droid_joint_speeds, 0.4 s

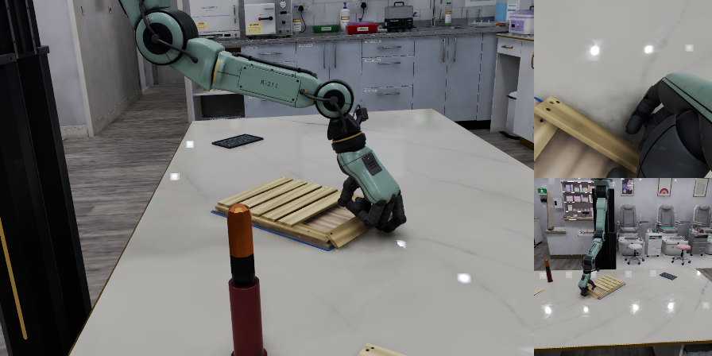R joints 12 16 59 -7 -57 36, 598 -101 11, -17 29 -94, 69 -65 -32, 28, tips 22 23 129, 22 89 130, 8 52 89, -13 48 79. Torso joints 814. Base. Camera 398 -1089 445, 0 95 -32, 100 -2 -5

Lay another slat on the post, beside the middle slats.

[-0.15, -0.06, 0.01, -0.43, 0.14, 0.28, 0.75, 0.000, 0.000, 0.000, 0.000, 0.000, 0.000, 0.000, 0.000, 0.000, 0.000, 0.000, 0.000, 0.000, 0.000, 0.000, 0.000]
